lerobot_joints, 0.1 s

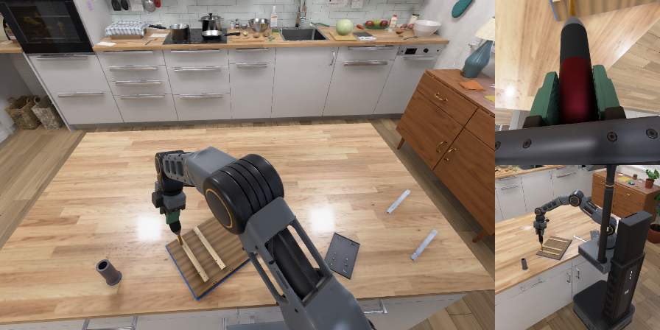R joints -36 47 75 18 58 82, 482 371 212, -15 22 -97, -83 -56 0, 35. Torso joints 556. Base. Camera 22 161 829, 73 -5 -68, -7 -100 0
{"j1.pos": -36.4, "j2.pos": 47.5, "j3.pos": 75.2, "j4.pos": 17.7, "j5.pos": 57.8, "j6.pos": 82.4, "grip.pos": 37, "t1.pos": 555.5, "forward.pos": 0.0, "left.pos": 0.0, "turn_left.pos": 0.0}

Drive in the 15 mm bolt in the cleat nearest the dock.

{"j1.pos": -36.4, "j2.pos": 47.8, "j3.pos": 75.2, "j4.pos": 17.8, "j5.pos": 57.5, "j6.pos": 82.3, "grip.pos": 27, "t1.pos": 555.3, "forward.pos": 0.0, "left.pos": 0.0, "turn_left.pos": 0.0}
